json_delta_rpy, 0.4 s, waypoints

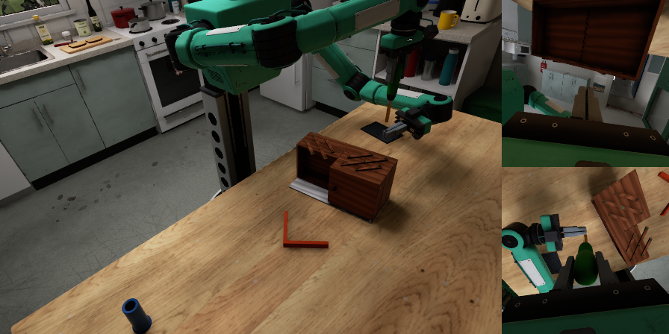R 587 126 1147, 0 0 -100, -21 -98 0, 34. L 595 133 952, -33 -93 -14, 94 -34 0, 2. Base. Camera 1002 -740 1544, -63 47 -61, 65 75 -10

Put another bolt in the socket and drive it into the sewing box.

{"right": {"position": {"x": 2.6, "y": -1.0, "z": -9.5}, "grip": 0.00}, "left": {"position": {"x": -0.1, "y": 0.3, "z": -0.1}, "grip": 0.00}}
